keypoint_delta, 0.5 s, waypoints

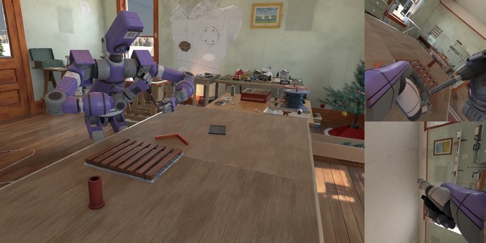R -166 133 1308, 44 -65 62, 70 -19 -69, 0, tips 67 95 79, 21 34 77, 5 30 65, -11 30 63. L -132 327 1308, -89 23 -40, -43 -7 90, 0, tips 18 -40 107, 19 -51 108, 7 -45 63, -10 -43 56. Base. Camera 1237, 1 29 96, 100 -2 0

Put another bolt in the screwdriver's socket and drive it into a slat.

R500499500500500500500500500t497501500i500500496m500503496r500502499 L502497504499500502499501502t503484488i503513492m500500500r500501501 B500500500
